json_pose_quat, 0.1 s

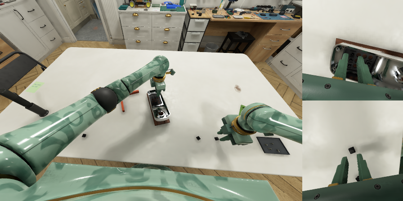R 316 -324 816, 0 0 -100, -100 -6 0, 20. L 563 -8 813, 0 0 -100, -96 -30 0, 20. Base. Camera 158 5 1311, 57 4 -82, 7 -100 0
{"right": {"position": [0.316, -0.324, 0.816], "rotation": [0.001, 0.729, -0.684, 0.000], "gripper": 0.020}, "left": {"position": [0.563, -0.008, 0.813], "rotation": [0.001, 0.805, -0.593, -0.002], "gripper": 0.020}, "base": [0.000, 0.000, 0.000]}

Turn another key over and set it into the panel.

{"right": {"position": [0.315, -0.327, 0.793], "rotation": [0.000, 0.771, -0.637, 0.000]}}
